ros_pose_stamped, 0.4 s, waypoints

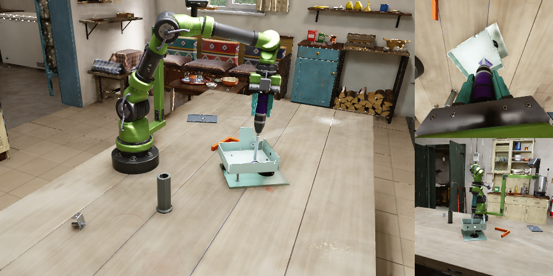R 418 118 999, 1 -10 -99, 96 28 -2, 37. Camera 668 -895 1361, -36 84 -41, 91 41 4
pose: {position: {x: 0.4175, y: 0.1182, z: 0.9988}, orientation: {x: 0.600, y: 0.798, z: -0.039, w: 0.034}}
gripper: {position: 0.0374}

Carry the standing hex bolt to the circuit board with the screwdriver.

pose: {position: {x: 0.4159, y: 0.1000, z: 0.9992}, orientation: {x: 0.600, y: 0.800, z: -0.005, w: 0.008}}
gripper: {position: 0.0009}
